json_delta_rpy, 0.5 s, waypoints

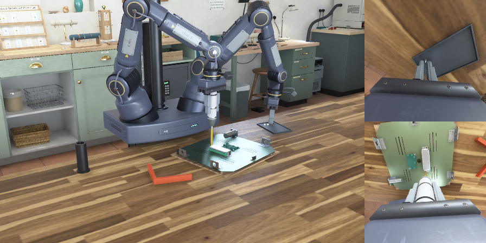R 336 40 179, 0 -1 -100, 20 -98 1, 35. L 212 475 19, -5 -5 -100, 68 -74 0, 8. Base. Camera 1546 -836 614, -81 50 -31, 53 85 -2

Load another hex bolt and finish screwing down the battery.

{"right": {"position": {"x": -0.1, "y": -0.3, "z": -0.6}, "rotation": {"roll": 0.2, "pitch": 0.1, "yaw": -0.1}, "grip": 0.00}, "left": {"position": {"x": -0.1, "y": -0.5, "z": -4.1}, "grip": 0.00}, "base": {"forward": 0.1, "left": -0.2, "turn_left": 0.0}}
